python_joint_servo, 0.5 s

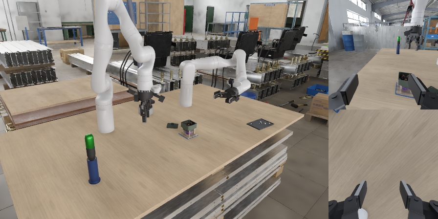R joints 32 10 17 127 -4 43 30, 340 -239 162, 1 0 -100, 68 -74 0, 60. L joints -67 84 -62 114 -32 41 136, 469 211 195, 21 -98 0, -98 -21 0, 85. Camera 1218 -855 645, -71 59 -38, 64 77 1
right.servo_j([0.562, 0.183, 0.292, 2.209, -0.077, 0.753, 0.522])
right.gripper.move(0.060)
left.servo_j([-1.171, 1.459, -1.082, 1.997, -0.558, 0.710, 2.371])
left.gripper.move(0.085)

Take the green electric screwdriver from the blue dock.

right.servo_j([0.276, 0.161, 0.403, 2.086, -0.077, 0.905, 0.908])
left.servo_j([-1.170, 1.458, -1.082, 1.996, -0.558, 0.711, 2.370])
